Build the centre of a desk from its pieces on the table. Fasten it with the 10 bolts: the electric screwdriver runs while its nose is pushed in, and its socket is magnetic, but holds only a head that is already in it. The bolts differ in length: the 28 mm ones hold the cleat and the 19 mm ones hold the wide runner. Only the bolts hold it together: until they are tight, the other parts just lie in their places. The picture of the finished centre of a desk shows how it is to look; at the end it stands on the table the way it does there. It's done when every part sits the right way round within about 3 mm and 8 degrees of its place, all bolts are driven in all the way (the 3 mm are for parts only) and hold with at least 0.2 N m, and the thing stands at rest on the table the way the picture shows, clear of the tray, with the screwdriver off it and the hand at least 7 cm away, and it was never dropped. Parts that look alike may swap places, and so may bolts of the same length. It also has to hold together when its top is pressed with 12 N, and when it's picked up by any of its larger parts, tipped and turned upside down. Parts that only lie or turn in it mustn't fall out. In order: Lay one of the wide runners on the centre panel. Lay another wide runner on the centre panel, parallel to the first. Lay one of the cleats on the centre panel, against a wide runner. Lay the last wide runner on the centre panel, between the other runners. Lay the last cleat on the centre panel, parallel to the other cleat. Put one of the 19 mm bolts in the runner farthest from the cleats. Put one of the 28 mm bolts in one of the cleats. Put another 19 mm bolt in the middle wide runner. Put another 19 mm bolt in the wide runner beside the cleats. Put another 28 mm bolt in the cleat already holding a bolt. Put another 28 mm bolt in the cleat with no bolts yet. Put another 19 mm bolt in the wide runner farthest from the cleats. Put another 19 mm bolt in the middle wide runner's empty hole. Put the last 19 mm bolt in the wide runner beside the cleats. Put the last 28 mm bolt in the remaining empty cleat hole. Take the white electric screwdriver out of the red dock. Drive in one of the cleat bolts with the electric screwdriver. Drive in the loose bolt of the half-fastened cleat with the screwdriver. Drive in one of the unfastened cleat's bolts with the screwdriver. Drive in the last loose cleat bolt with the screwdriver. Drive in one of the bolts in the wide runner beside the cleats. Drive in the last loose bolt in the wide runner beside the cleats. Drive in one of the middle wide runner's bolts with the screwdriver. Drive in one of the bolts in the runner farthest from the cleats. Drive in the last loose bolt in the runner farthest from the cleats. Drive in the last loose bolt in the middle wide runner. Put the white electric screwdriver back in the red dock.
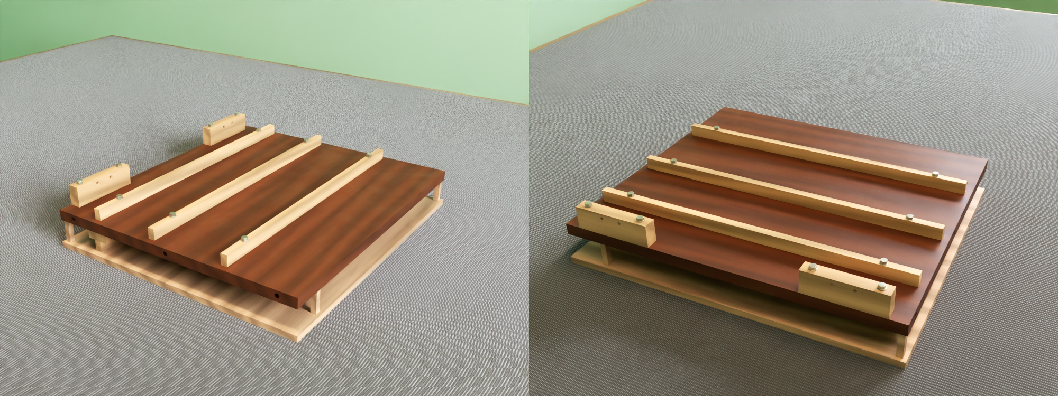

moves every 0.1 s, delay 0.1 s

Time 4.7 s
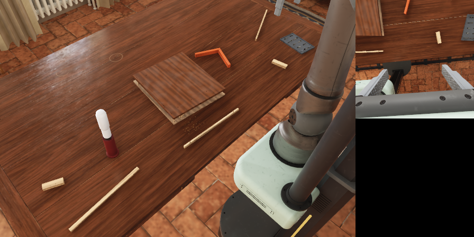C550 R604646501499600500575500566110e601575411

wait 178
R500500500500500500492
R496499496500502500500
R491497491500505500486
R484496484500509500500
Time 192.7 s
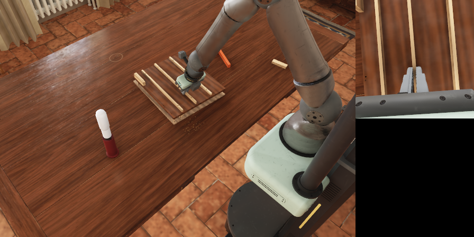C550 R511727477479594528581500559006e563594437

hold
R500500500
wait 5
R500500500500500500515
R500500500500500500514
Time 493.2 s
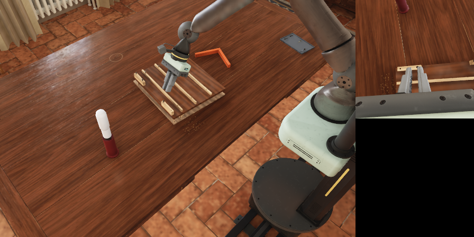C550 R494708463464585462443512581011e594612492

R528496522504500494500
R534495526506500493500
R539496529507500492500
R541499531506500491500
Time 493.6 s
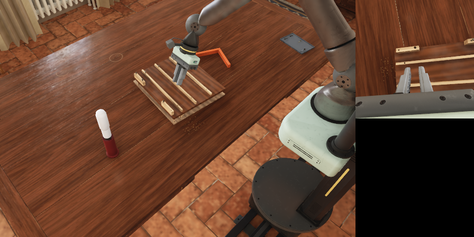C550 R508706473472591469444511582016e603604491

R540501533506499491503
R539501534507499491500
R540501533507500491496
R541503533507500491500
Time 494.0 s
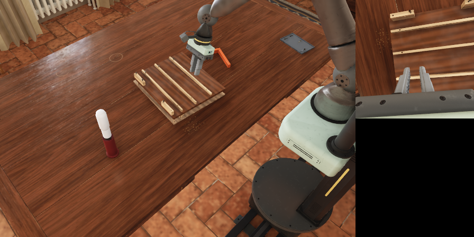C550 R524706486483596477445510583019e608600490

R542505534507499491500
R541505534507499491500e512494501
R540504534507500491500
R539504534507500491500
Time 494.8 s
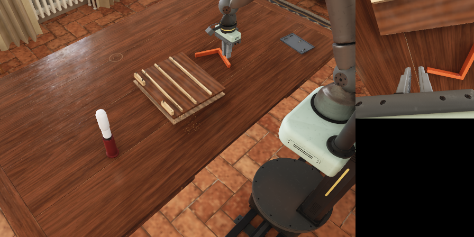C550 R561709515510599497446508584015e619594488

R542503533507499491497
R541504532507500491500
R542505530507500491500
R542505530507500492500
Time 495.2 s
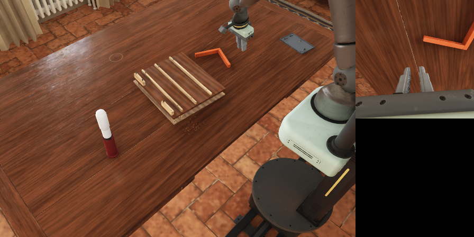C550 R580711530523597507447507584017e622593488

R540505533508500492500
R541504534508499491500
R542502532507499491504
R542501533507500491500
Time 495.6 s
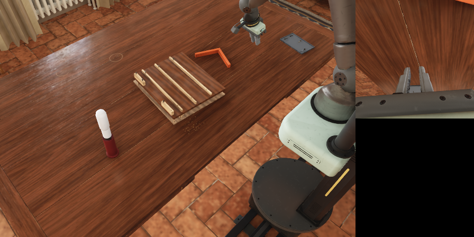C550 R599713544535592518447504585017e623594490

R540502536507500491497e503508512
R538503535507500491500
R538503534507500491500
R537505532507499492500
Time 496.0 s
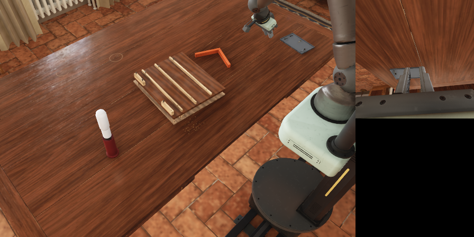C550 R618714559547584526448503585019e624597495

R539508531507499492500
R538512528507499492500
R535517526507500492500
R530521522506500493500
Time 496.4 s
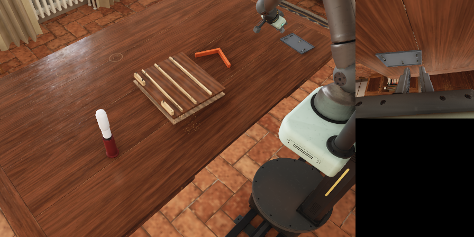C550 R635718573557574534447502585019e623603501

R524524519504499495500
R515522514503499497500
R508520509502500498500
R504516505e498514510
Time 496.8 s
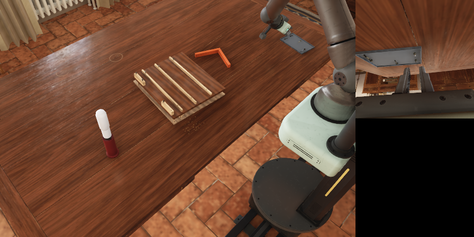C550 R647728581563567539447501585019e620613509

R502512501
R501506500
hold
hold
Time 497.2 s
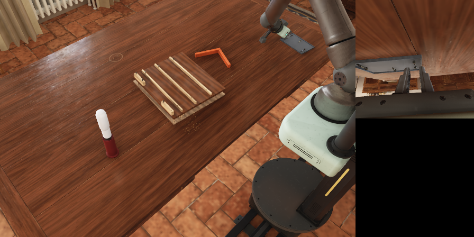C550 R648733582564566540447500585019e619617512

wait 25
R500501500500500500491
R500503500
R501505501
R501505501
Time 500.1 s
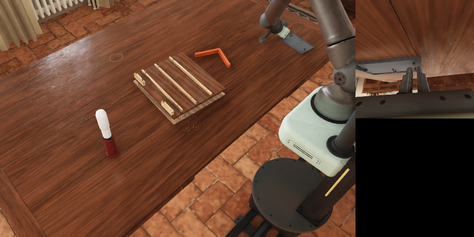C550 R648734582564566540447500585009e619617512

R501504500
R500503500
R500502501
hold
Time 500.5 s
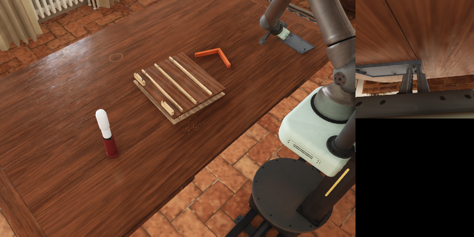C550 R648736582564566540447500585008e618619513

R500501500
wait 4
R500502499
hold
hold
R500502499500500500492
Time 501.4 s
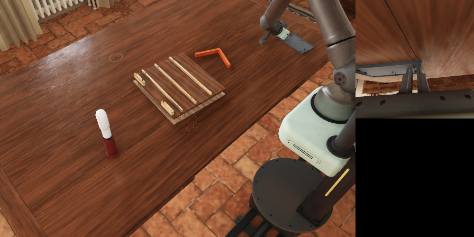C550 R648736582564566540447500585009e618619513

hold
hold
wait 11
R500498499
R500492499
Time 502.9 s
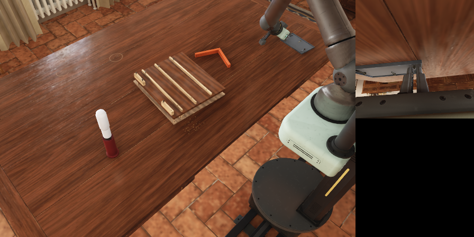C550 R648736582564566540447499585006e618619513

R501484500
R501480500
R500485499
R500492499
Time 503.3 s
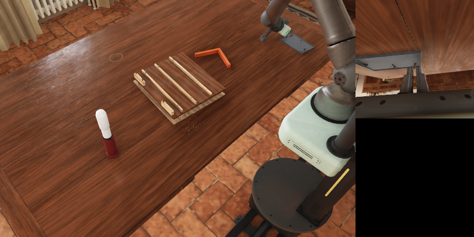C550 R648730582564566540447500585006e620614511

R500497500
hold
R500500501
hold
hold
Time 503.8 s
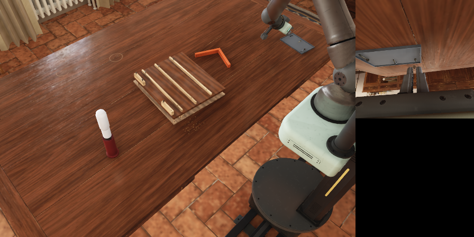C550 R648727582564566540447500585006e620613510

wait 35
R500499499
R496495495499500501500
R490491490498500503500
R483485484496500505500
R477480479494500507500
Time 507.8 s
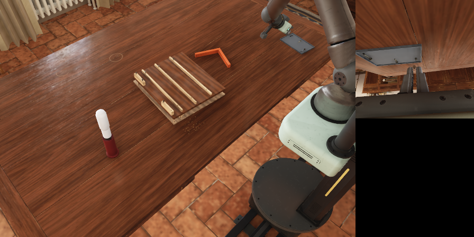C550 R646725580562568539447500585006e621610508

R471479473493500509500
R467482468492500511500
R463487465491500512500
R460493463491500512500
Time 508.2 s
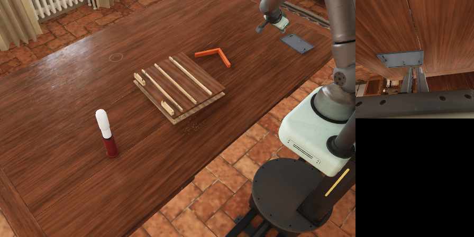C550 R631716567550581531446501584006e626597496

R459497461491500512500
R459497461490500513500e511489488
R459496463490499513500
R459496464490499513500
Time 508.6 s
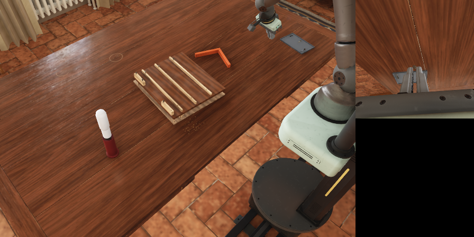C550 R615714552536591521446502584006e629592491

R460497463491500513500
R462498462491500514500
R460498460490500514500
R458497461490500513500
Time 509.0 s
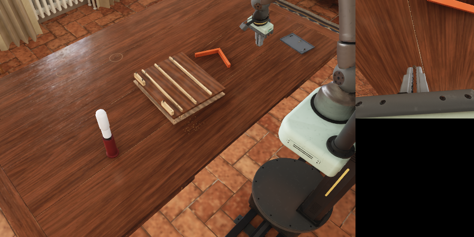C550 R597712536516598509444502583006e632589487

R457497461490500513500
R459497460491500513500
R460498461491499513500
R460500462490499514500e505505511
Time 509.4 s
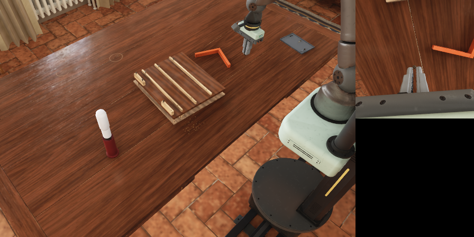C550 R579711518497600496444502583006e633588485

R460500462490500514500
R460497461491500514500
R458497462491500513500
R458499464491500513500
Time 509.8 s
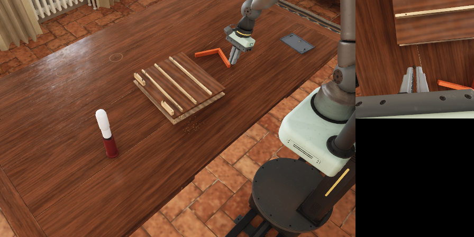C550 R558710499475595481442501582006e634591491

R460502465491500513500
R465505468492500512500
R472511474493499510500
R480517480495500507500
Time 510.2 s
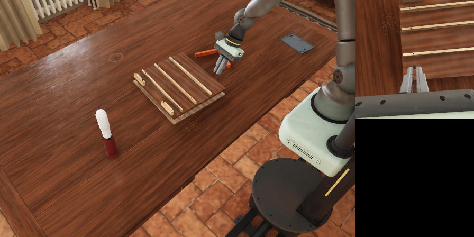C550 R543711487460587471442500582006e632597498

R488519488497500504500
R494519495499500502500
R498515499
R500509500
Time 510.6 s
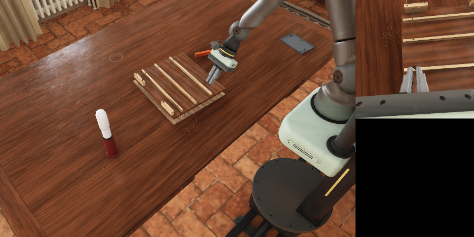C550 R537719481454582467442500581006e627605506

R500505500
R500503500
hold
hold
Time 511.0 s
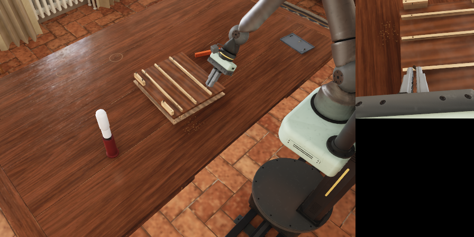C550 R537721481454582467442500581006e626607507

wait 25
R500501500
R500502500
R499503501
hold
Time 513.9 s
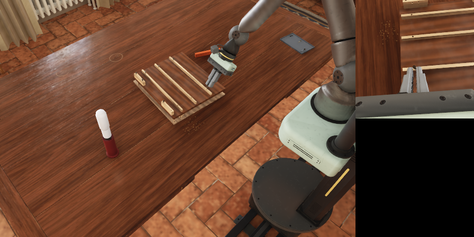C550 R537722481454582467442500581006e626608507

hold
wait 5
R500501500
R501503500
R501504500
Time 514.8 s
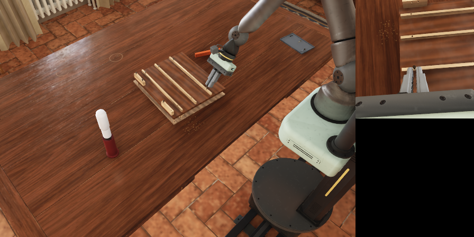C550 R537723481454582467442500581006e625608508

R500503500
hold
R499501501
R499502501
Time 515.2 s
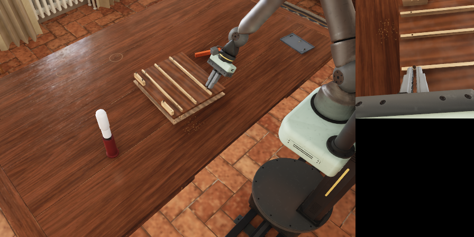C550 R537724481454582467442500581006e625609508

R500503500
R501503499
R500504499
R499504500
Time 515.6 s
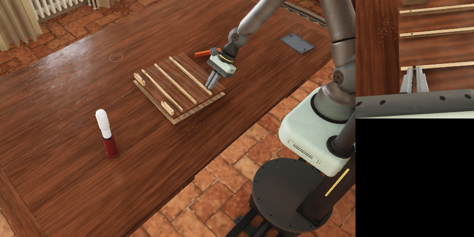C550 R537725481454582467442500581006e625609509

R499503501
R500500500
hold
hold
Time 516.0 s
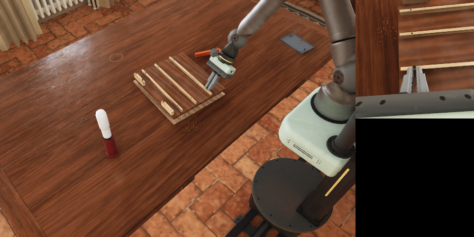C550 R537726481454582467442500581006e624610509

hold
hold
hold
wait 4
R500500500500500500515
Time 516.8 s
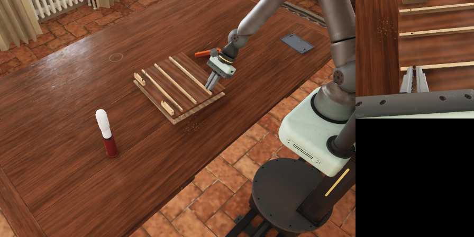C550 R537726481454582467442500581006e624610509

R500500501500500500505
hold
R500500500
R500499500
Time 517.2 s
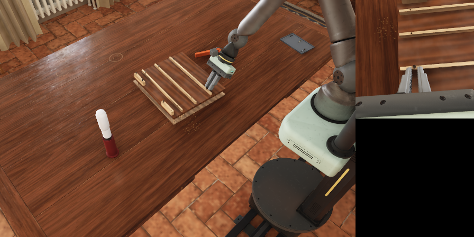C550 R537726481454582467442500581011e624610509

R501497500
R502493501
R502489502
R502484503
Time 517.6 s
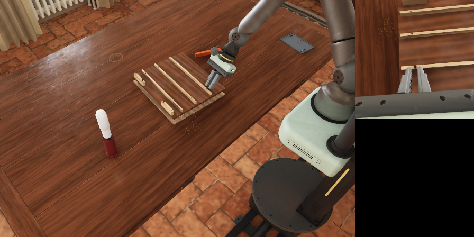C550 R537724481454582467442500581011e625609508

R503479502
R503477501
R502480500
R501487501
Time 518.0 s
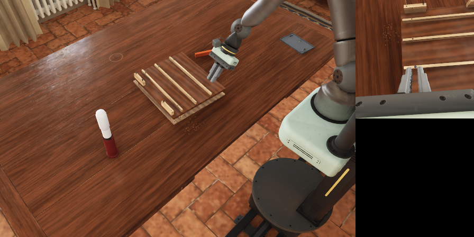C550 R539714482454582467442500581011e630604505

R501494501
hold
hold
hold
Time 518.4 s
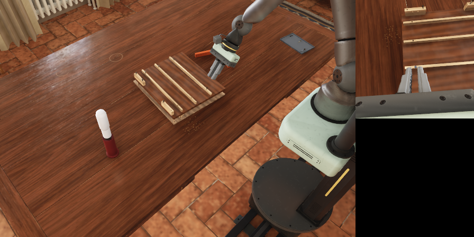C550 R539712482454582467442500581011e632601503

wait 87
R502500502501500499500
R508498508502500497500
R516497516503500495505
R526496525505500492500
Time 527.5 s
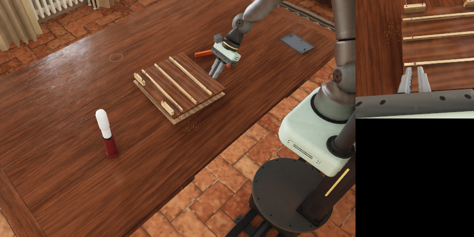C550 R541711485457584469442500581011e632600502

R533495530507500490500
R538496533508501489500
R541499535508501488500
R540502536508500487500
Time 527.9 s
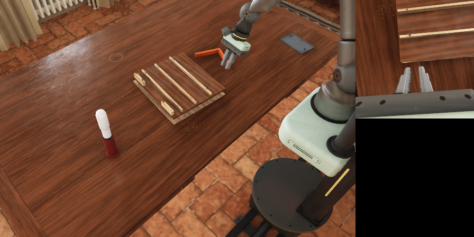C550 R557710498470593478443501582016e636593494

R540503537508500487500
R541503539509500487503
R542503540509500487500
R540505539509500487496
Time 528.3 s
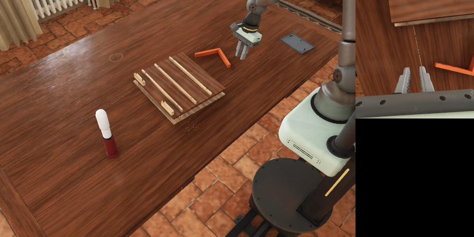C550 R575711515488599490443502582019e637589488

R540506539509501487497
R540504540509501488500
R542503540509500488500
R542502539509500487500
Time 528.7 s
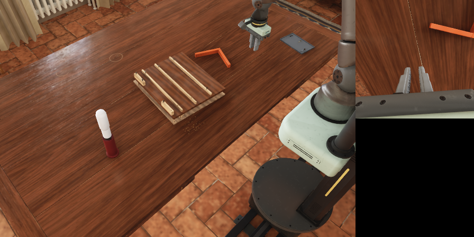C550 R594713532507600503444502583016e636589488

R542501538509500487500
R541502537509500487500
R541503537509500488505
R542503539509500488500
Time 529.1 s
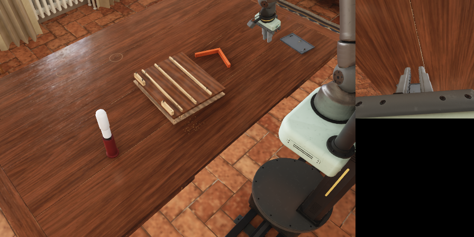C550 R613713549526595515445502583016e634590490

R543503539509500487500
R541504539509500487497
R540505538509500488500
R538506537509500488500
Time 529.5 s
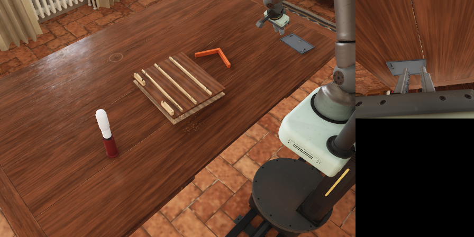C550 R634715568545585528446501584018e631596497

R536509536509500488500e491520521
R534514536509500489500
R533519533508500490500
R527523526506500492500
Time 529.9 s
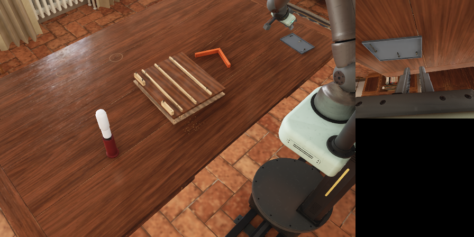C550 R649719581557574536446500584018e628603504

R519524517505500494504
R512523510503499496500
R505520505501499498500
R502515502501500499497
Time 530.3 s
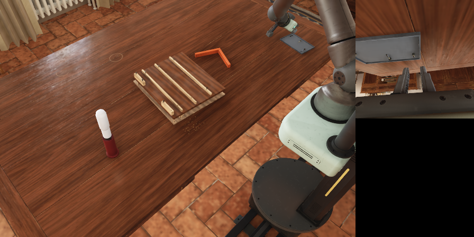C550 R657730588563566540446500584022e624616514

R500509501
hold
hold
hold
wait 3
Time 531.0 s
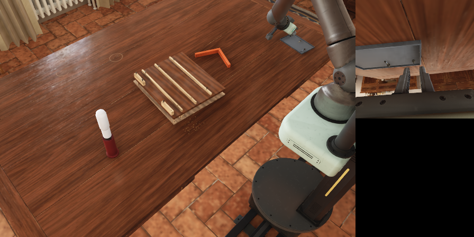C550 R657732588563566540446500584019e623618515

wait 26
R500501500500500500490
R500504500
R499506500
R499506500
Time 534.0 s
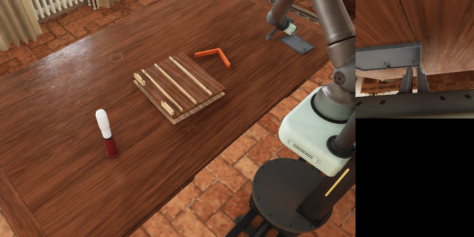C550 R657733588563566540446500584008e622619515

R499505499
R500504499
R500503500
R500502500
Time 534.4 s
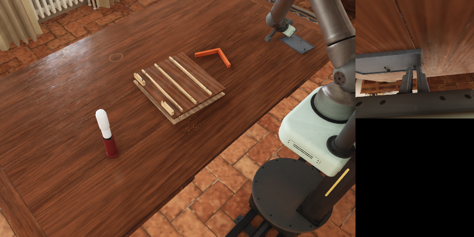C550 R656736588563566540446500584008e622620516

R501501499
hold
R501502498
hold
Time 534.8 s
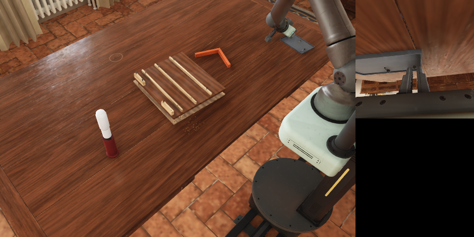C550 R656736588563566541446499584009e621620516

R501503499
hold
R500504499
hold
R500503499499500500492
hold
